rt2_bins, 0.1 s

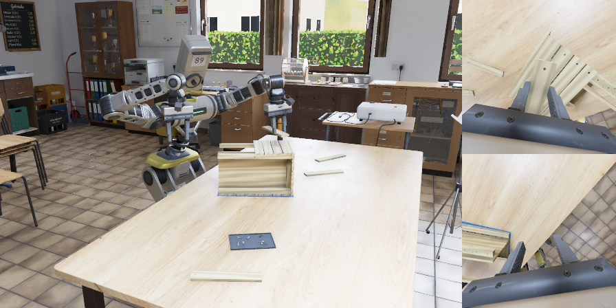R 382 -369 292, 0 0 -100, -42 -91 0, 57. L 549 61 265, 7 6 -100, -48 -87 -9, 36. Base. Camera 1479 -1319 662, -63 72 -29, 75 66 0

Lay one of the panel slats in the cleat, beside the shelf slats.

0 128 128 128 128 128 128 123 120 113 124 130 128 117 196 128 128 128
